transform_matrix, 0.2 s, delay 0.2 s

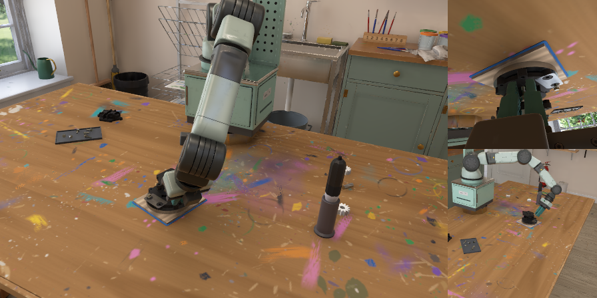R 488 92 57, -37 -48 -80, 79 -61 0, 11. Camera 1057 463 545, -80 -37 -47, -43 90 3
matrix: 0.491 0.789 -0.369 0.488 0.627 -0.614 -0.480 0.092 -0.605 0.005 -0.796 0.057; gripper: 0.011

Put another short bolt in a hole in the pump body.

matrix: 0.491 0.789 -0.368 0.488 0.627 -0.614 -0.479 0.091 -0.604 0.004 -0.797 0.050; gripper: 0.000
